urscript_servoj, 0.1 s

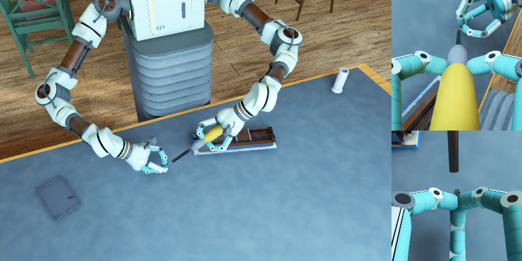R joints 39 48 -51 91 -98 64 -135, 521 -176 41, 20 74 -64, 75 -53 -38, 0, tips 0 -6 133, 7 5 133, -6 5 132. L joints 78 22 -85 73 -81 71 -84, 550 -44 157, -15 -71 -69, -17 -67 73, 24, tips 0 21 132, 17 -9 132, -17 -11 132. Torso joints 346. Base. Camera 1218 -331 986, -63 24 -73, 36 93 0
servoj([0.6863, 0.8407, -0.8814, 1.5860, -1.7152, 1.1177, -2.3520]) # right
rq_move(255) # right
set_thumb([0.000, -0.006, 0.133]) # right
set_index([0.007, 0.005, 0.133]) # right
set_middle([-0.006, 0.005, 0.132]) # right
servoj([1.3619, 0.3753, -1.4761, 1.2737, -1.4101, 1.2469, -1.4701]) # left
rq_move(211) # left
set_thumb([0.000, 0.021, 0.132]) # left
set_index([0.017, -0.009, 0.132]) # left
set_middle([-0.017, -0.011, 0.132]) # left
set_torso([0.346])
set_base([0.000, 0.000, 0.0000])

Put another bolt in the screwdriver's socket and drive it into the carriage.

servoj([0.6932, 0.8317, -0.8861, 1.5954, -1.7287, 1.1145, -2.3283]) # right
set_thumb([0.000, -0.001, 0.130]) # right
set_index([0.001, 0.000, 0.129]) # right
set_middle([-0.003, 0.002, 0.129]) # right
servoj([1.3631, 0.3761, -1.4760, 1.2746, -1.4098, 1.2476, -1.4699]) # left
rq_move(238) # left
set_thumb([0.001, 0.007, 0.122]) # left
set_index([-0.004, 0.004, 0.113]) # left
set_middle([-0.004, -0.001, 0.121]) # left
set_base([0.000, 0.000, -0.0002])
